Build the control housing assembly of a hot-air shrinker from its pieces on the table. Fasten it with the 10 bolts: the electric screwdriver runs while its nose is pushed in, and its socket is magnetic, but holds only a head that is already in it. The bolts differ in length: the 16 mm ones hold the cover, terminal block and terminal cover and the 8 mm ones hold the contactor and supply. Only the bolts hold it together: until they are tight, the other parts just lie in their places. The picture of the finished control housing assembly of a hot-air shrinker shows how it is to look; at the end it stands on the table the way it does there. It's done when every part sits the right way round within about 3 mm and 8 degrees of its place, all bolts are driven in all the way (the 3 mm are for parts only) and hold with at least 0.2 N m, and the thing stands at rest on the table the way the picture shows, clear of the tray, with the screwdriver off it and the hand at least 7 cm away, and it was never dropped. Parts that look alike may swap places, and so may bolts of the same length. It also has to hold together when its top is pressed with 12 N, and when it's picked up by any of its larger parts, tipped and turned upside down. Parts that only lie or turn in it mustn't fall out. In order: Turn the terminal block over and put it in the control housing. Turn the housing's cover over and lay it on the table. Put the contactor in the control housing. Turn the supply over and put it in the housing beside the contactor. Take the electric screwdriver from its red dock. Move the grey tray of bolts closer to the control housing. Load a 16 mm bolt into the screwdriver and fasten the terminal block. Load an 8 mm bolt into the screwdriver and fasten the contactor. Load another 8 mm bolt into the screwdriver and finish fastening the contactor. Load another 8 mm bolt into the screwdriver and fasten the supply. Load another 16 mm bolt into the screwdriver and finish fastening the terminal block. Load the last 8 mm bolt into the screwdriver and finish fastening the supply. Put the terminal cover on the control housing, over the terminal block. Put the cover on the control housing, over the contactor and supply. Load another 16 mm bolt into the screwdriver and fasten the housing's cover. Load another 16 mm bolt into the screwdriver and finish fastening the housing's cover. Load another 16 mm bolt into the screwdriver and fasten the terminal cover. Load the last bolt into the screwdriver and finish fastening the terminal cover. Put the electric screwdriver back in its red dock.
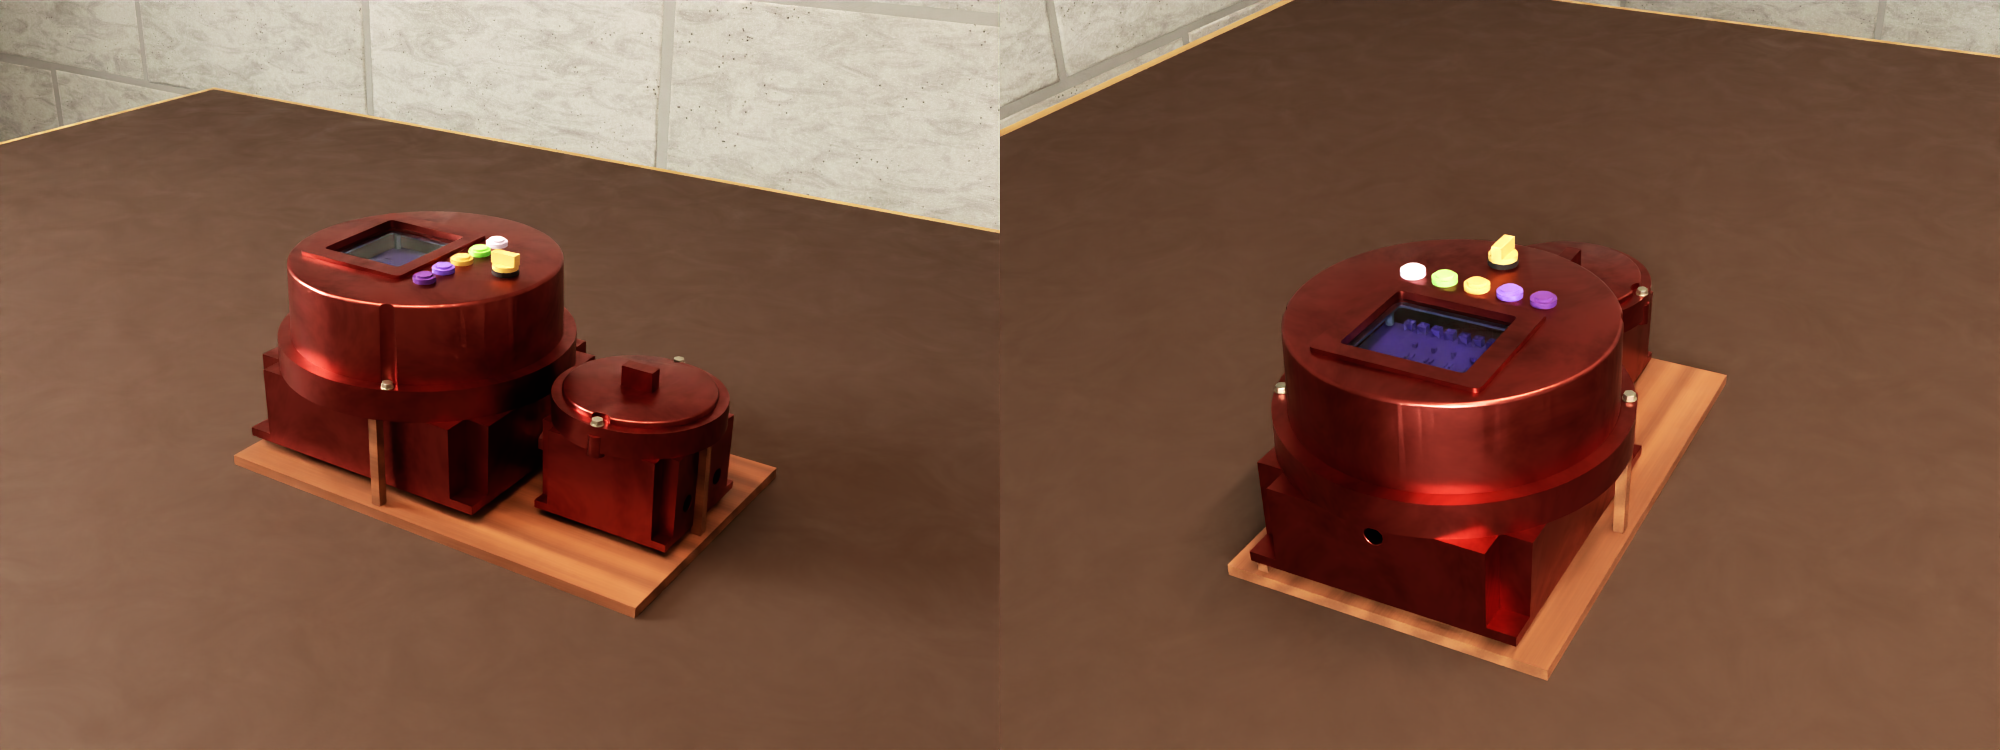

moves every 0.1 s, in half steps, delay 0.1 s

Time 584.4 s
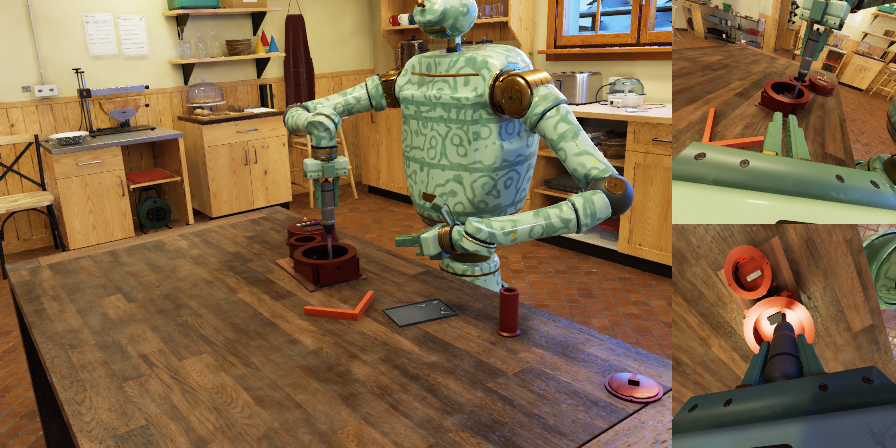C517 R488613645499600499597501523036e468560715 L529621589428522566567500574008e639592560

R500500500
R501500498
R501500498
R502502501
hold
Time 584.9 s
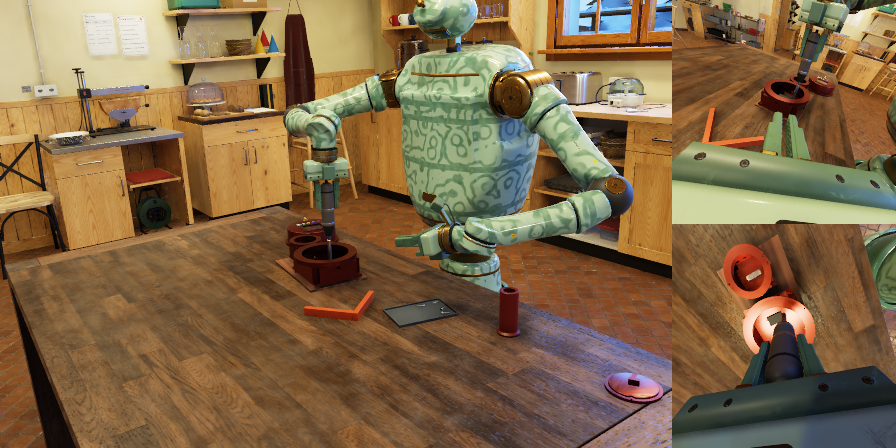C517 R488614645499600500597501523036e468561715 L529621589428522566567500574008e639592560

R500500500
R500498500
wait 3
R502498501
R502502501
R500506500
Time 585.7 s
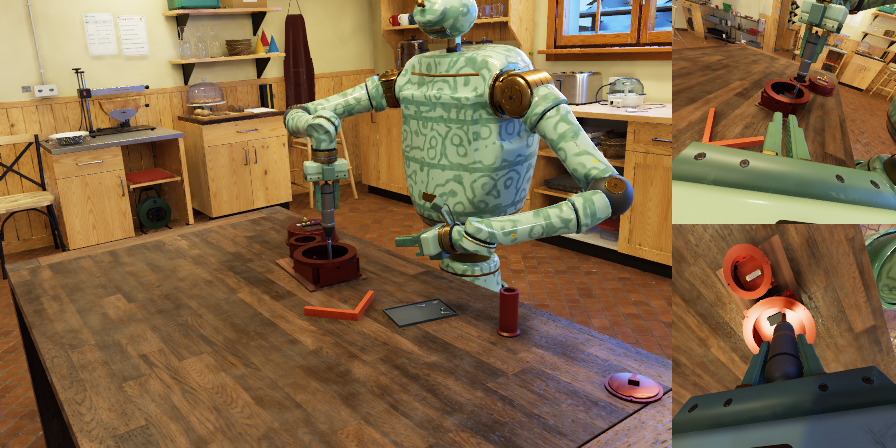C517 R488614645498600499597502523036e468561715 L529621589428522566567500574008e639592560

R500508500
hold
hold
hold
hold
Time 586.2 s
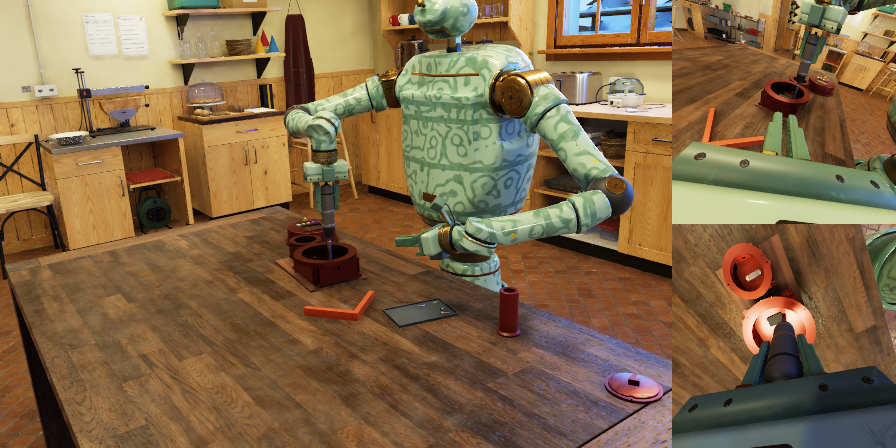C517 R488614645498600500597502523036e469562715 L529621589428522566567500574008e639592560

hold
hold
hold
hold
hold
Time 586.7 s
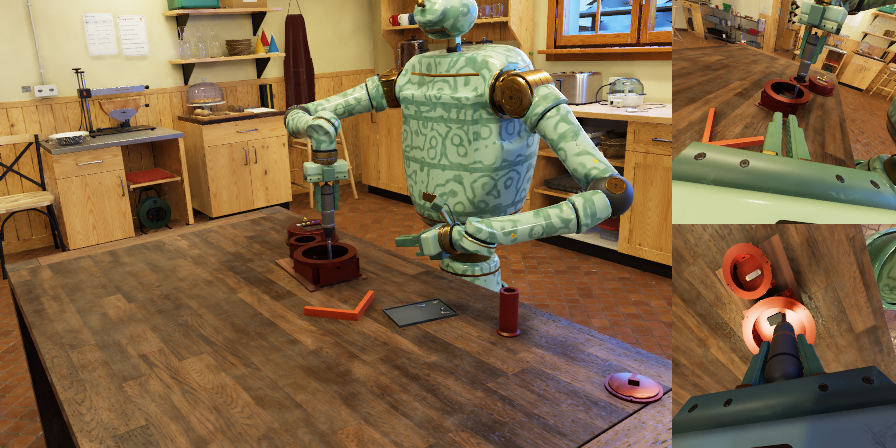C517 R488614645498600500597502523036e469562715 L529621589428522566567500574008e639592560

hold
hold
hold
hold
hold
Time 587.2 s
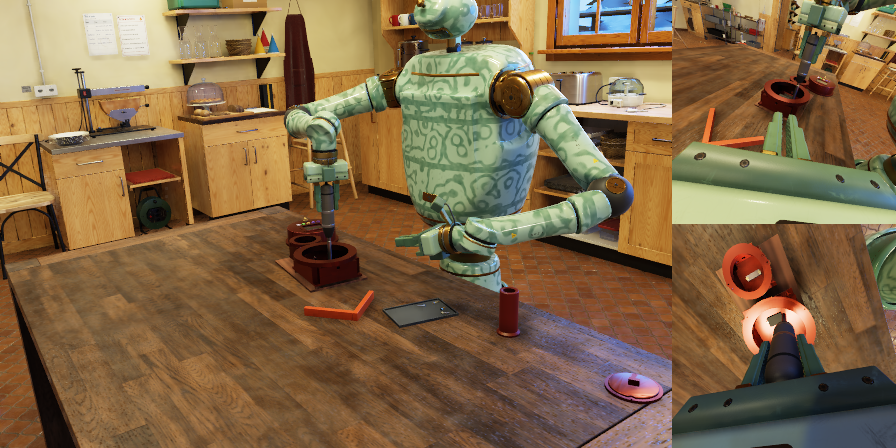C517 R488615645499600500597502523036e469562715 L529621589428522566567500574008e639592560

hold
hold
hold
hold
R502504501
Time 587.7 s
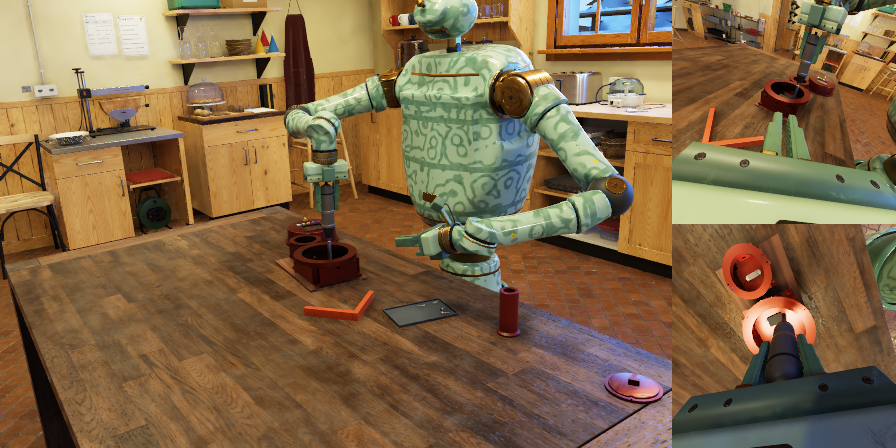C517 R488615645499600500597502523036e469562715 L529621589428522566567500574008e639592560

R503504500
hold
R502504501
R502504504
R501504506
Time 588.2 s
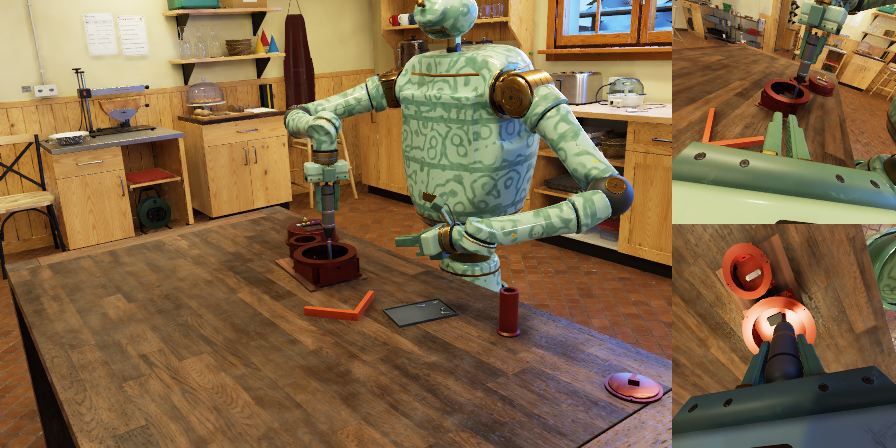C517 R488615645498600500597502523036e469562715 L529621589428522566567500574008e639592560

R499504504e504512505
R497504500
R498504499
R500502497
R501502498
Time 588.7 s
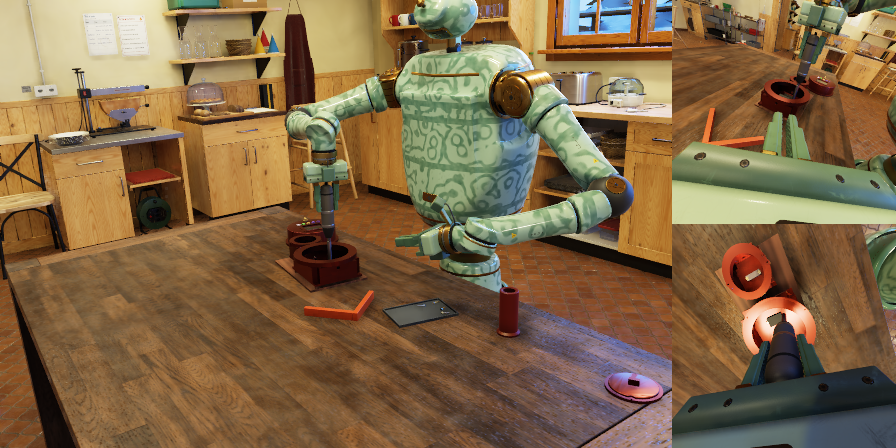C517 R487615645499600499597501523036e469563715 L529621589428522566567500574008e639592560

hold
R502504501
hold
hold
R502502501
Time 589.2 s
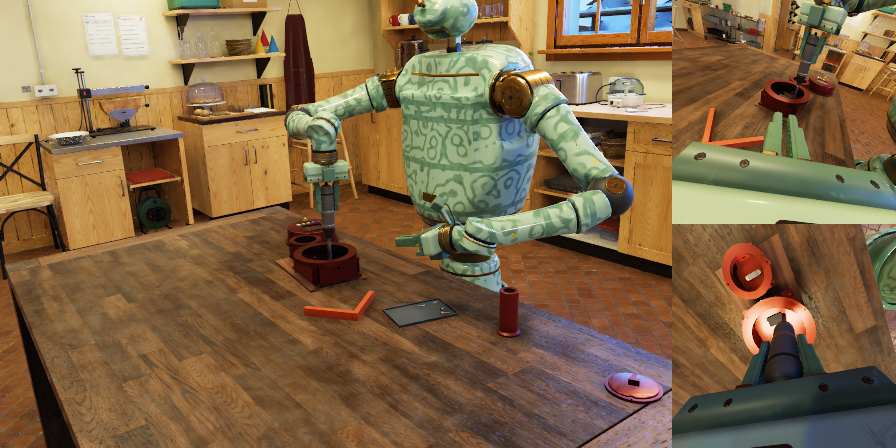C517 R488615645499600500597502523036e469563715 L529620589428522566567500574008e639592560

hold
hold
R502504501
R502506501
hold
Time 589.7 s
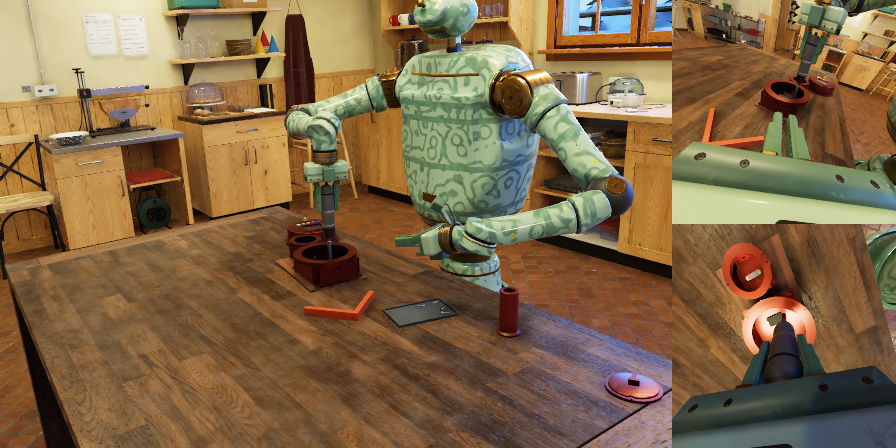C517 R488615645498600500597502523036e469563715 L529620589428522566567500574008e639592560

R502506501
hold
hold
R502506501
hold
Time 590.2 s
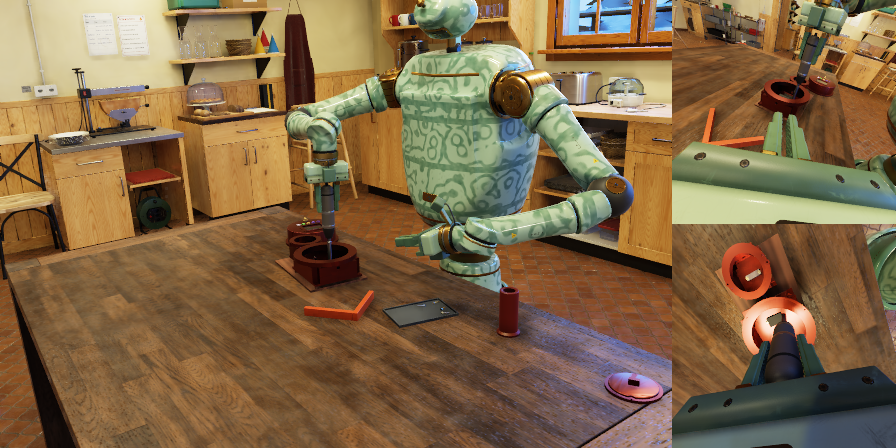C517 R488615645498600499597502523036e469563715 L529621589428522566567500574008e639592560

R500506500
hold
hold
R502506501
hold
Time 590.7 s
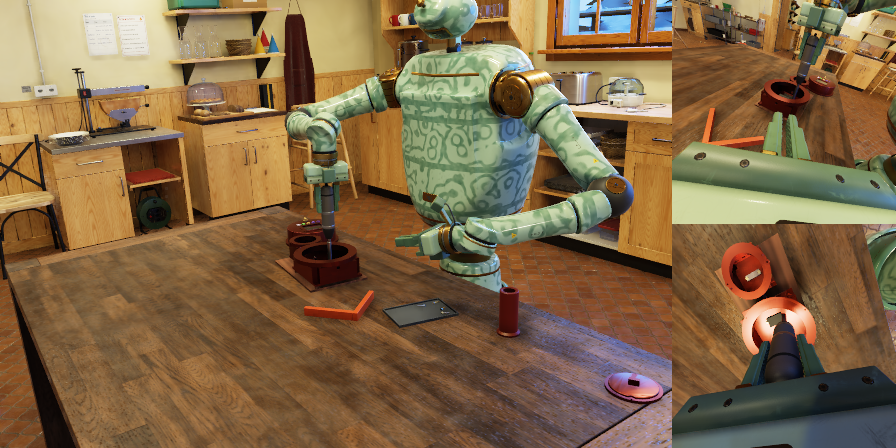C517 R488615645499600500597502523036e469563715 L529620589428522566567500574008e639592560

hold
hold
hold
hold
hold
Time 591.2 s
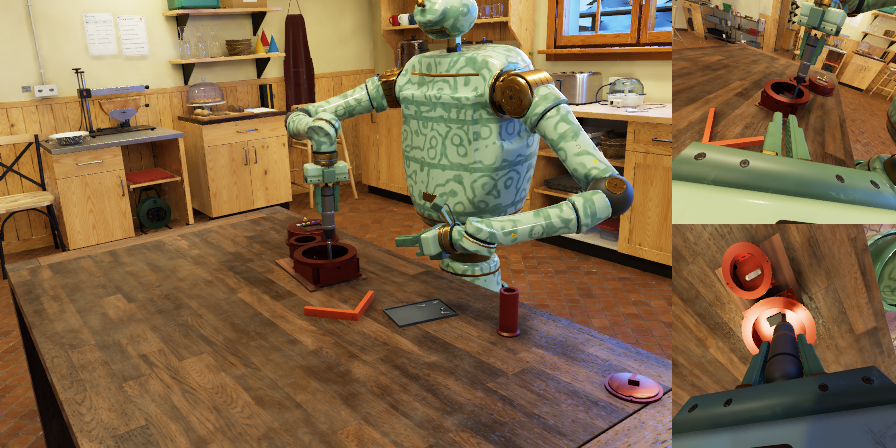C517 R488615645498600500597502523036e469563715 L529620589428522566567500574008e639592560

hold
hold
hold
hold
hold
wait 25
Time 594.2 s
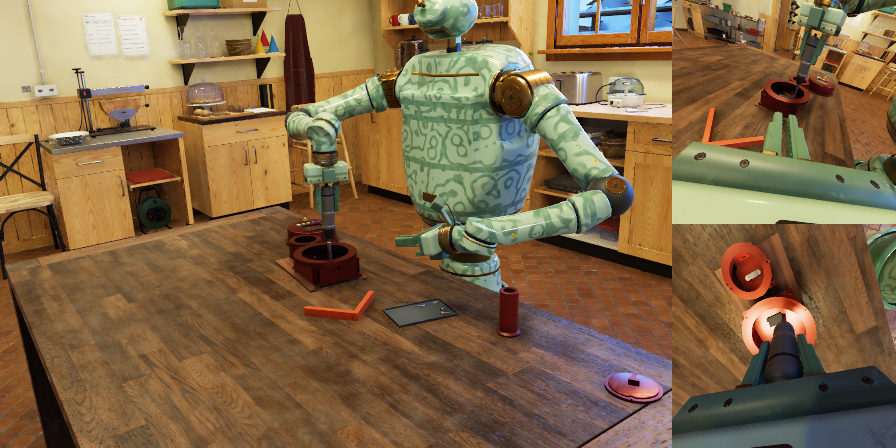C517 R488615645498600500597502523036e469563715 L529620589428522566567500574008e639592560

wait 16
R502502501 L504500498498502499503
R502498501 L512502491494508495500
R502492501 L526506479486518489509
R502488501 L546508460475530483500
R504476501 L563510445467540477507
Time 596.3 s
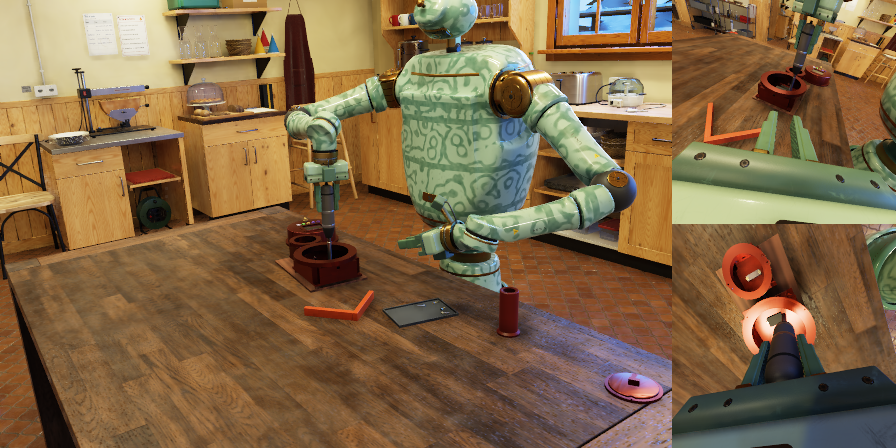C517 R488614645498600499597502523036e469562715 L535622584439534571576502565020e638585554

R506454502 L575512434461546475500
R503440502 L582514429458548476504
R500428503 L583512428456548479500
R499432502 L582512426452548484500
R502450501500500497500 L581510421450550487500
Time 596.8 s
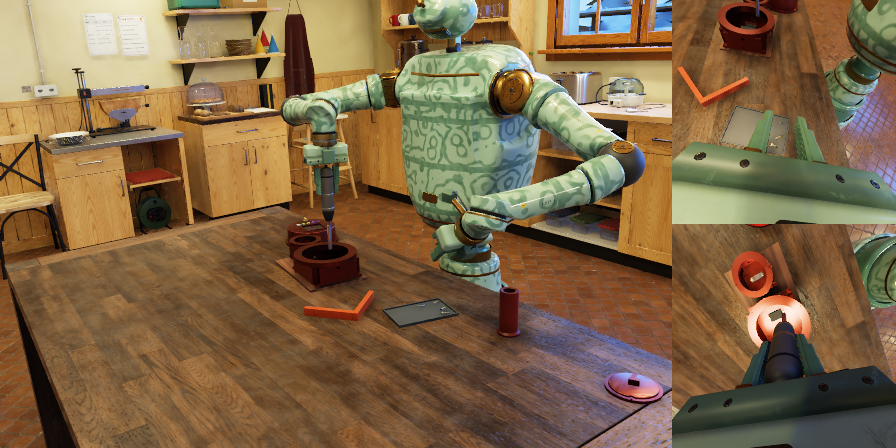C517 R488599646499600499597501523036e466551715 L555625565479571567597503526031e635569544

R502472501 L576510420452548491500
L575510422451548495500
L576510420450550500500
L572508419451548505500
L568508421453548509500
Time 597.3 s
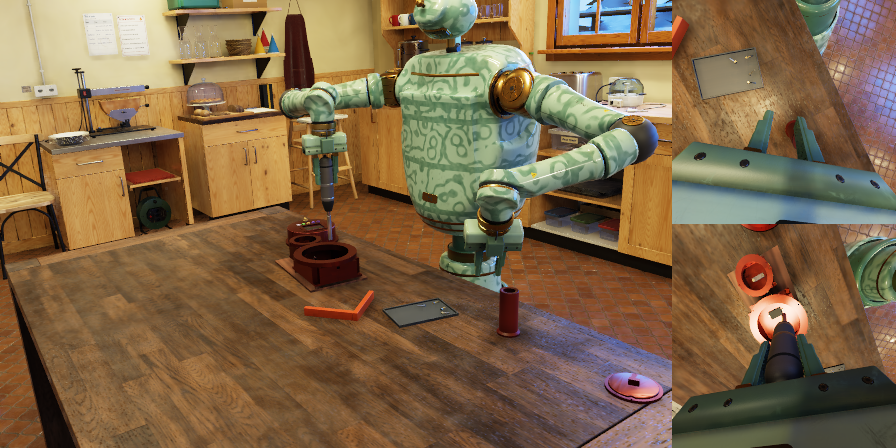C517 R488596646500600499597500523036e466549715 L575628544503595532598503481031e641556542

L564506426456546512500
L554504436461540511500
L538502456472528507500
L521500476484516505500
L510500490
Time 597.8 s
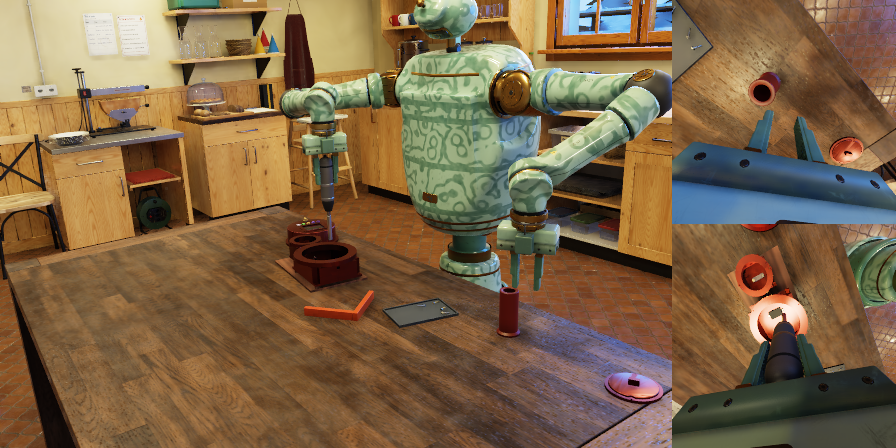C517 R488596646500600499597500523036e466549715 L587629529500600502587501451031e647536543

hold
hold
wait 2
B500503500
B500510500
B500518500
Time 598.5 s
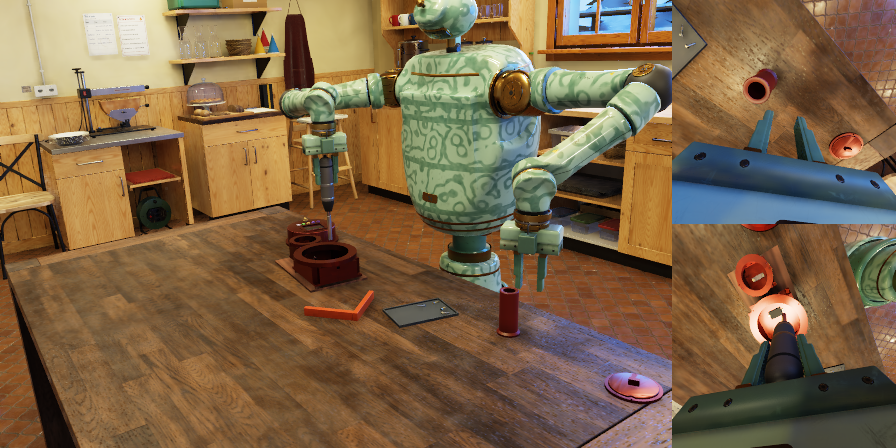C517 R488596645500600499597500523036e467549713 L588629529500600501587500451031e648536542

B500527500
B500535500
B500540501
B500545501
B499549500
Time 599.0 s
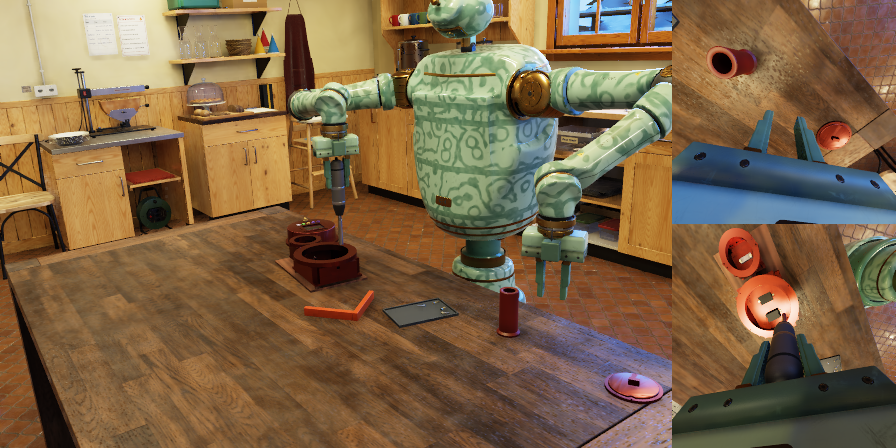C517 R498596630500600499597500523036e477549697 L597629514500600501587500451031e659536526

B499551500
R503496500 B500550501
B500548501
B500544500
B500541500
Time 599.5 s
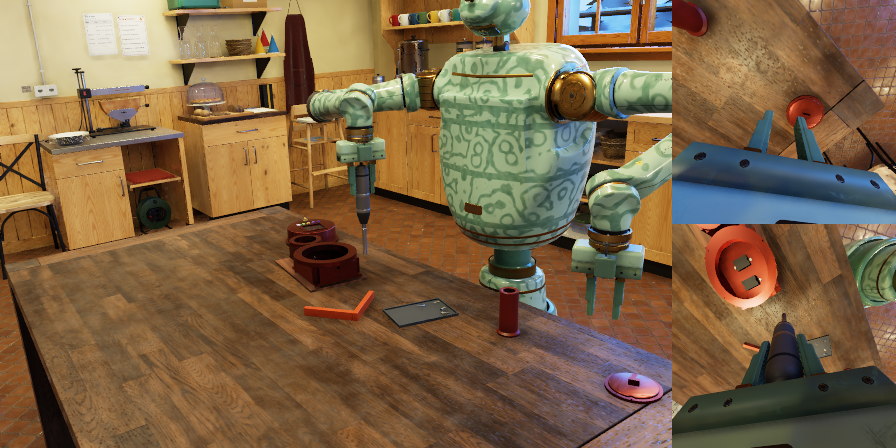C517 R513596608500600499597500523036e492549675 L612629491500600501587501451031e673536504

L502498501 B500534500
B500526500
B500517500
B500508500
hold
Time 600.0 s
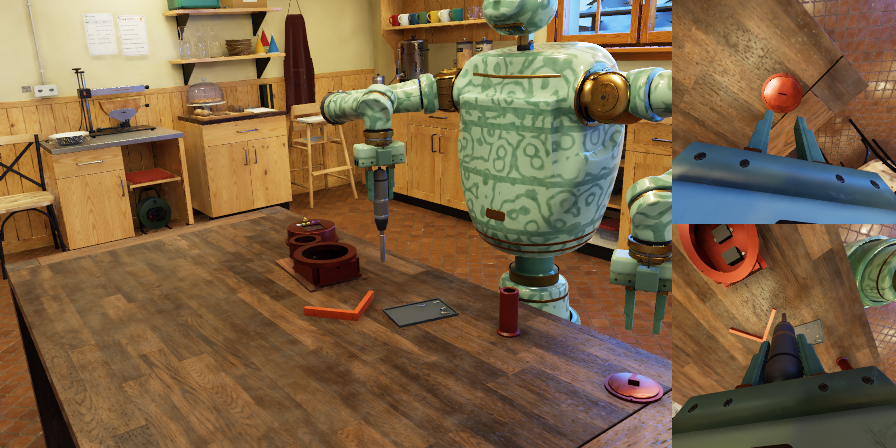C517 R521596595500600500597500523036e498549665 L620629479500600501587501451031e679536494

hold
hold
hold
hold
hold
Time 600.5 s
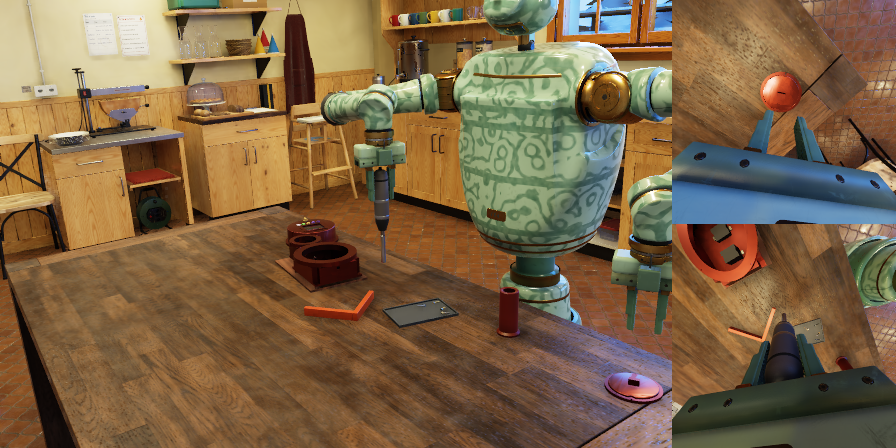C517 R521596595500600499597500523036e498549665 L620629479500600501587501451031e679536494

hold
hold
hold
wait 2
L502506501
L500514503
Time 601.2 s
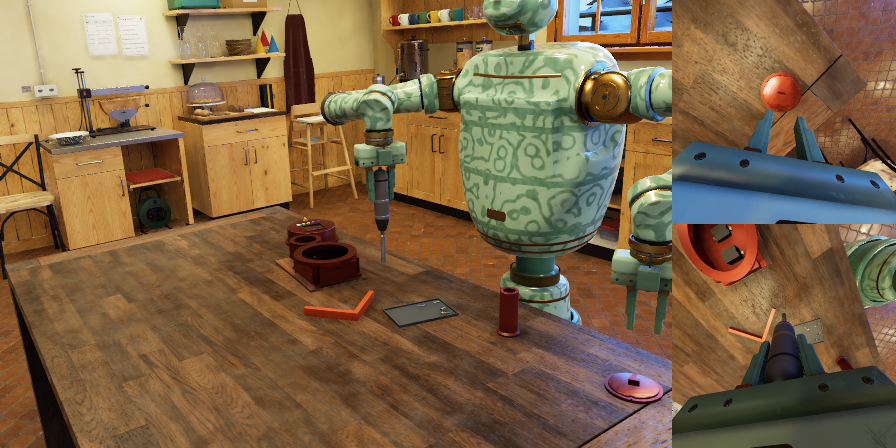C517 R520596596500600499597500523036e498549665 L620629479500600501587501451031e679536494

L498532506
L497548508
L497558508
L496556505
L498544503497500500500
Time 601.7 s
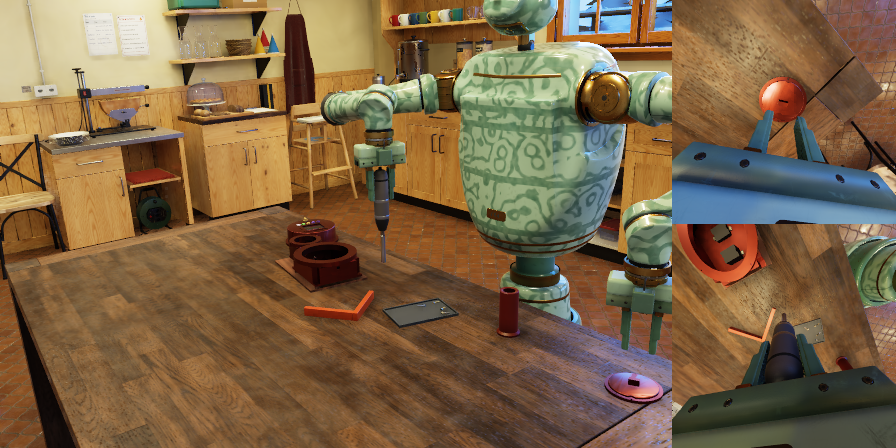C517 R520596596500600499597500523036e498549665 L619641481500600502587501451031e679545493

L499528502
L500516500
L500512500
L500508500
hold
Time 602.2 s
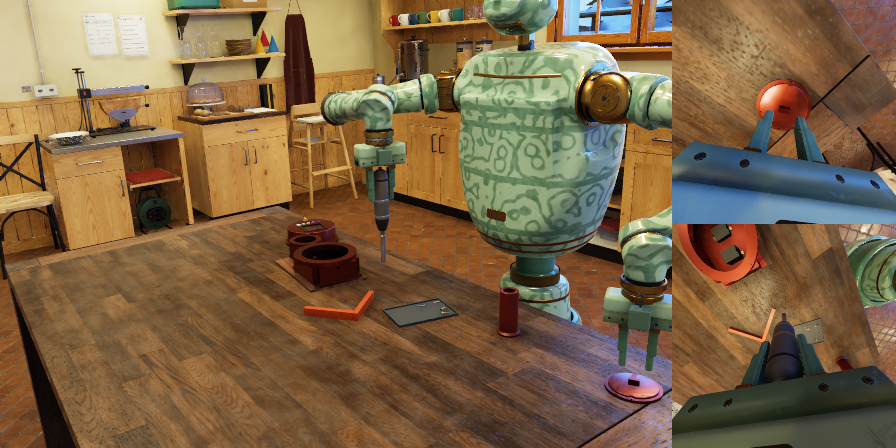C517 R520596596500600499597500523036e498549665 L619647481500600500587500451031e678553494

hold
hold
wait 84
L502510501
L500522503
L500530503
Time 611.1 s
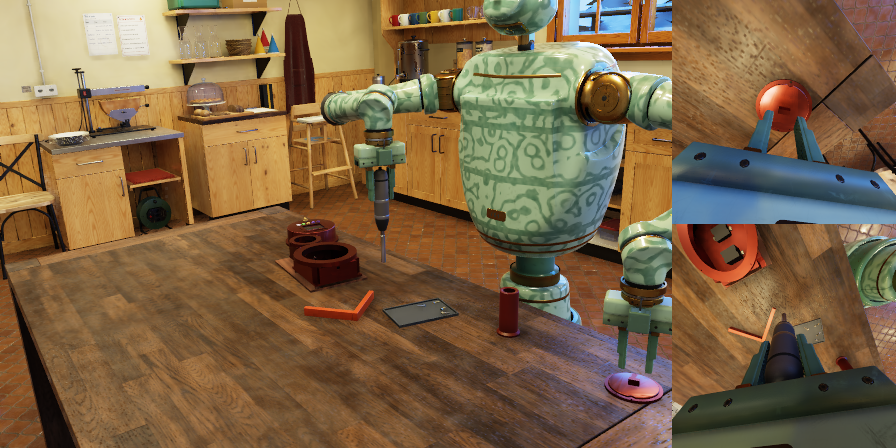C517 R520596596500600499597500523036e498549665 L619649481500600500587500451031e678553494

L500530503
L502522501
L502512501
L500508500
L500506500
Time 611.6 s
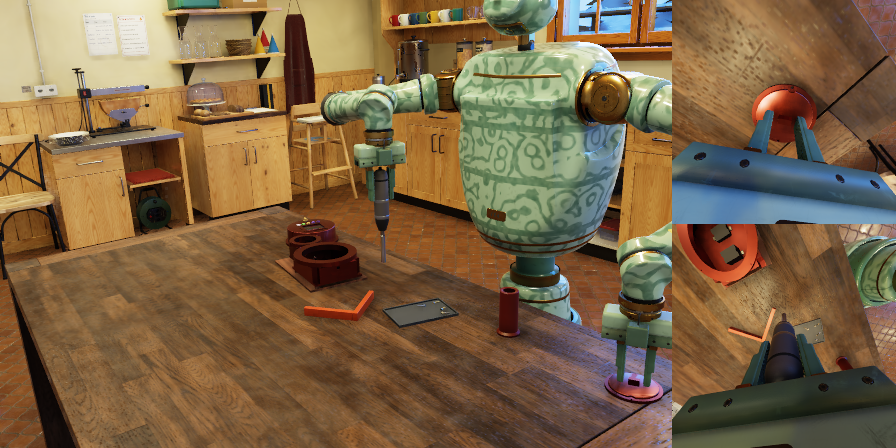C517 R520596596500600499597500523036e498549665 L619655481500600501587500451031e677559495

L500504500
hold
hold
L500498500502500501470
hold
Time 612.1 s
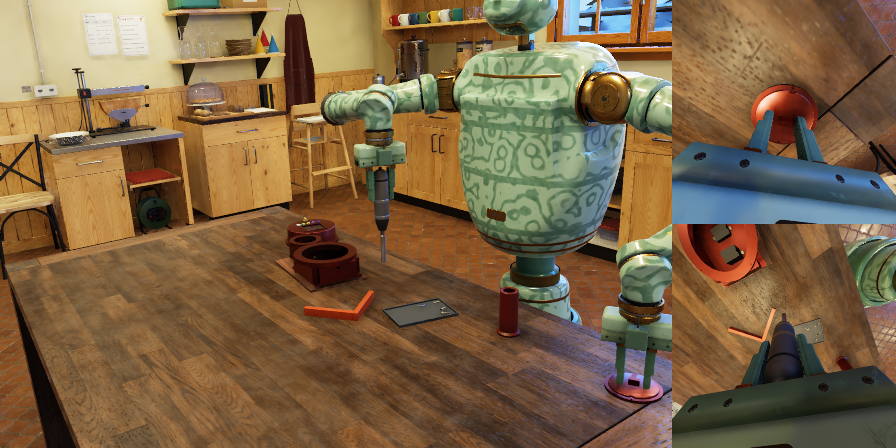C517 R520596596500600499597500523036e498549665 L618656481500600501587500451020e677560495

L500498500500500500500
hold
hold
L502492501
L502484501
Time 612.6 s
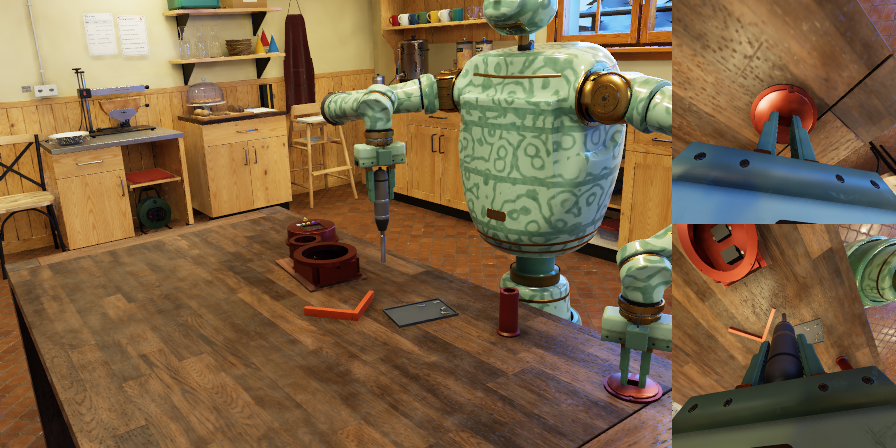C517 R520596596500600499597500523036e498549665 L618655481500600501587500451017e677560495

L501472498
L501464498
L502466501
L502474501
L502484501
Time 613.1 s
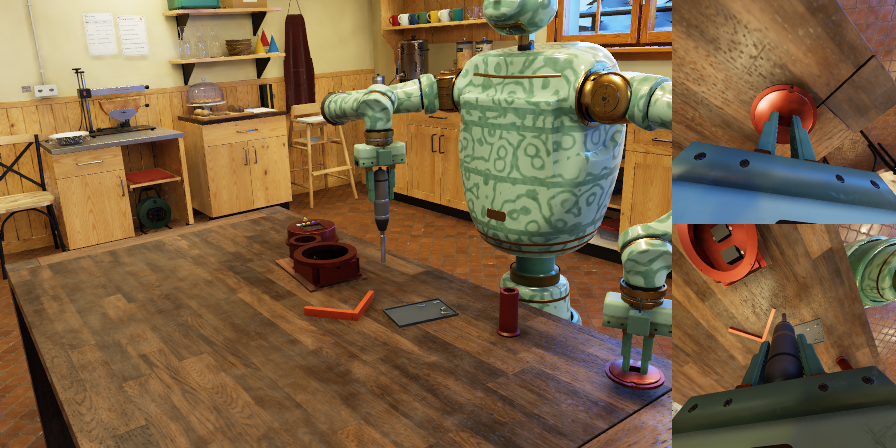C517 R520596596500600499597500523036e498549665 L619648481500600501587500451017e678553494

hold
hold
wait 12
R500496503 L500496500
R497498508 L500486500
R489498517 L502470501
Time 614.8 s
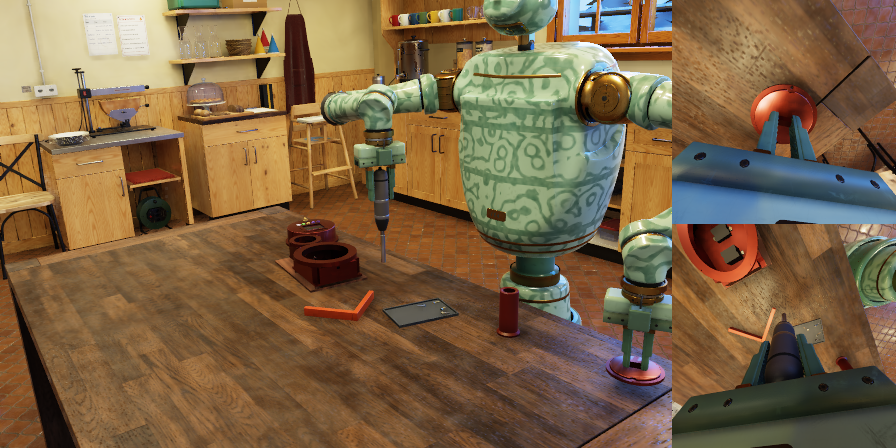C517 R520596596500600499597500523036e498549665 L619646481500600501587500451017e678552494

R480496533 L502448501
R473496545 L495430504500502500500
R468496551 L483422512500504500500
R469496547 L470430525501508498500
R478496536 L451456543501514498500
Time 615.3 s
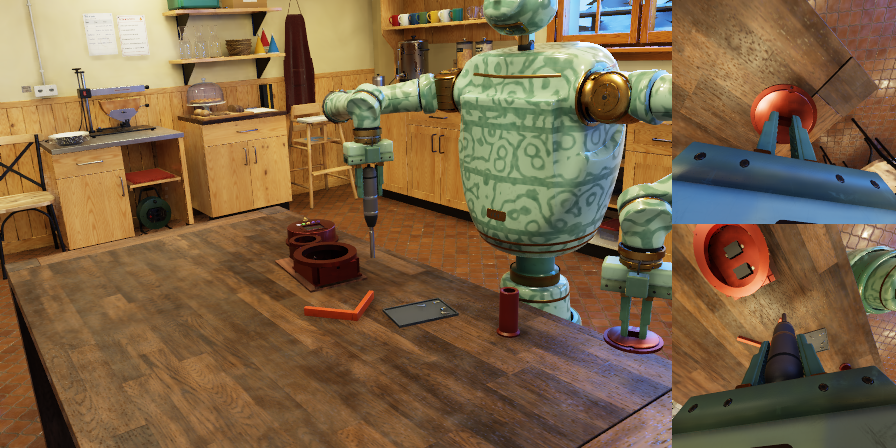C517 R513596607500600499597500523036e500549679 L615629484500600501585500448017e679541493

R489498521 L435482558502518501500
R495498509 L426496564502520501500
L424500565500520500500
L424502565500520500500
L427502565500520500500
